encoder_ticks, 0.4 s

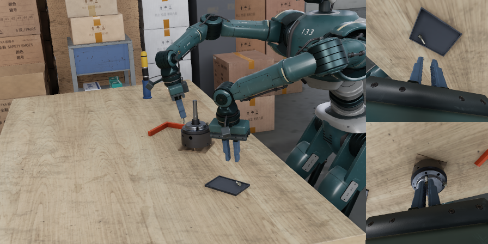R joints 100 14 -114 64 -62 84 49, 526 -90 132, -22 2 -98, -11 -99 0, 7. L joints 105 47 -125 97 -72 66 94, 453 237 84, -11 -12 -99, 79 -61 -2, 18. Torso joints 346. Base. Camera 886 1498 660, -21 -92 -32, -97 24 -6
3181,2210,752,2771,1347,2998,2608,7,3246,2581,631,3154,1234,2801,3115,18,346,0,0,2048

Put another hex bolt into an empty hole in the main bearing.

3187,2211,755,2774,1349,3004,2610,0,3217,2599,612,3198,1095,2756,3545,23,341,0,0,2048
